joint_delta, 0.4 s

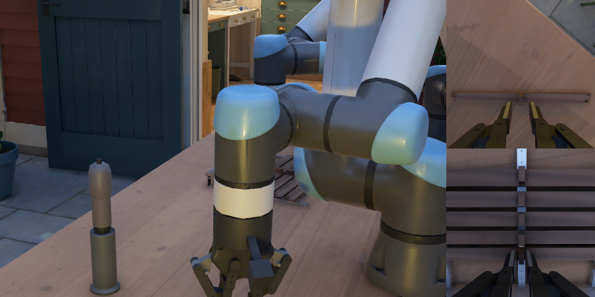R joints 37 26 107 132 90 44, 436 30 39, -2 1 -100, 13 99 0, 15. L joints -80 -4 140 133 87 45, 259 716 63, 3 -5 -100, 82 57 -1, 28. Camera 13 1418 513, 35 -89 -29, -93 -37 1

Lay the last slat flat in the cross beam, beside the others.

L521493510527526517500
